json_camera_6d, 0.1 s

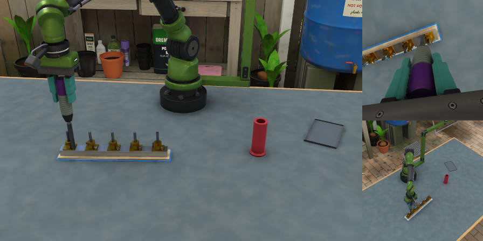R -311 -63 1067, 1 87 50, -98 -8 17, 32. Camera 668, -1 -87 -50
{"arm": {"position": [-0.311, -0.063, 1.067], "rotation": [-0.189, 0.489, -0.852, -0.982, -0.082, 0.171], "gripper": 0.032}}

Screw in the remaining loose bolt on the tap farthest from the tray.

{"arm": {"position": [-0.311, -0.060, 1.069], "rotation": [-0.188, 0.489, -0.852, -0.982, -0.083, 0.169], "gripper": 0.000}}
